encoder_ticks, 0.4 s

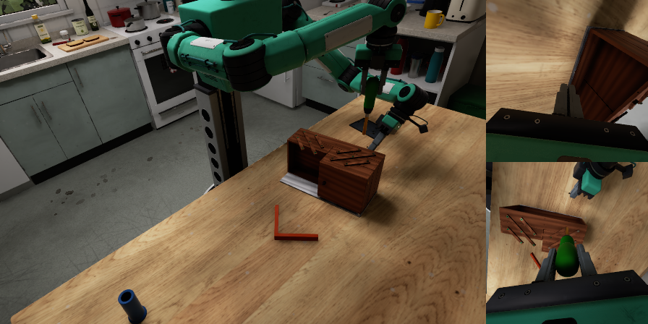R joints 96 10 -83 81 -85 99 -49, 601 45 1132, 0 0 -100, 85 52 0, 34. L joints 37 27 -33 85 78 -97 41, 589 147 866, -22 -57 -79, 18 -82 54, 2. Torso joints 678. Base. Camera 1002 -740 1544, -63 47 -61, 65 75 -10
3145,2159,1103,2972,1081,3173,1489,34,2471,2351,1671,3010,2938,939,2515,2,678,0,0,2048

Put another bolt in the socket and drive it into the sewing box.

3154,2121,1099,2943,1085,3170,1690,0,2464,2331,1723,2969,3017,920,2643,0,678,0,0,2048
